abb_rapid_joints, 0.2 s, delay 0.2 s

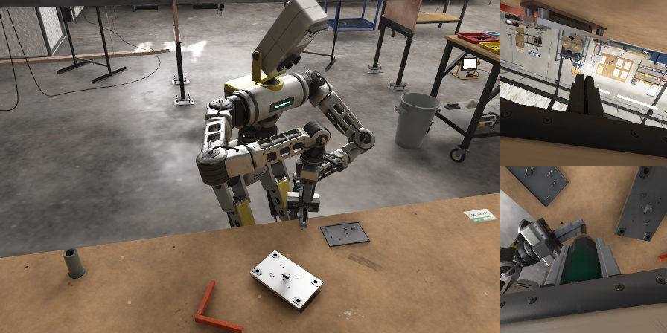R joints 89 44 -77 112 94 -102 37, 400 -160 221, 0 1 -100, 53 -85 0, 35. L joints 58 11 -111 103 -41 -59 -75, 393 -153 91, 70 -70 -11, 71 71 0, 2. Torso joints 374. Base. Camera 944 -883 925, -62 55 -57, 65 76 2
T_ROB_R: MoveAbsJ [89.4,44.1,-77.0,112.2,94.3,-101.6,36.6], vmax, fine, tool0;
T_ROB_R: g_MoveTo 34.6;
T_ROB_L: MoveAbsJ [57.9,11.3,-111.2,103.5,-40.8,-58.6,-75.3], vmax, fine, tool0;
T_ROB_L: g_MoveTo 1.7;
Set_torso [373.8];
Set_base [0.0,0.0,0.0];

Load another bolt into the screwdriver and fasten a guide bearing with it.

T_ROB_R: MoveAbsJ [88.6,44.2,-77.3,112.6,93.4,-101.0,36.6], vmax, fine, tool0;
T_ROB_R: g_MoveTo 24.9;
T_ROB_L: g_MoveTo 0.0;
